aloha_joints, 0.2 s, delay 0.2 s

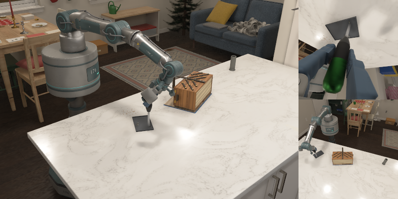R joints 20 83 30 -11 98 161, 619 -267 915, -55 0 -84, 0 -100 0, 36. Torso joints 305. Base. Camera 1124 -1556 1674, -31 83 -47, 94 35 -1
[0.355, 1.457, 0.517, -0.188, 1.707, 2.814, 0.40, 0.305, 0.000, 0.000, 0.000]

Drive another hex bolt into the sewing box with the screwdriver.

[0.433, 1.380, 0.641, -0.096, 1.627, 2.659, 0.00, 0.305, 0.000, 0.000, 0.000]
